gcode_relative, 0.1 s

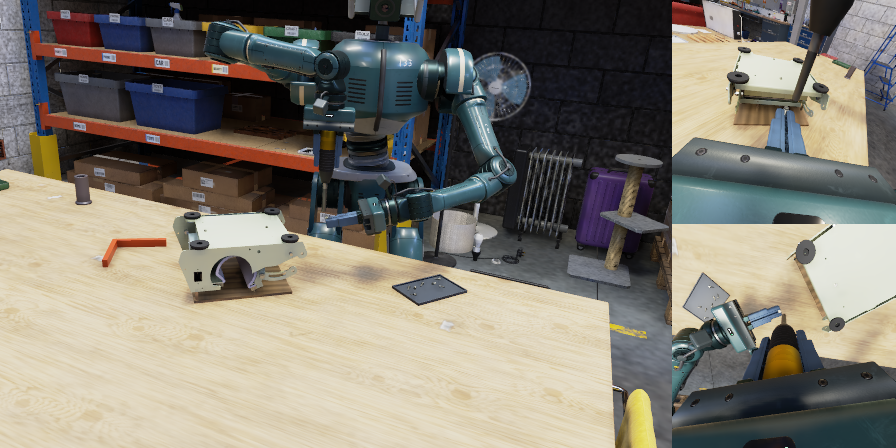R 456 -136 276, 0 -1 -100, -1 -100 1, 35. L 464 -118 134, 8 -97 -22, -100 -8 1, 2. Base. Camera 1680 -133 579, -94 2 -35, 0 100 6

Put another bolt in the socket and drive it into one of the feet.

T1 G91 G1 X-0.4 Y1.8 Z-0.9 A0.0 B0.0 C0.0 S0.1
T2 G91 G1 X0.0 Y0.0 Z0.0 A0.0 B0.0 C0.0 S0.0
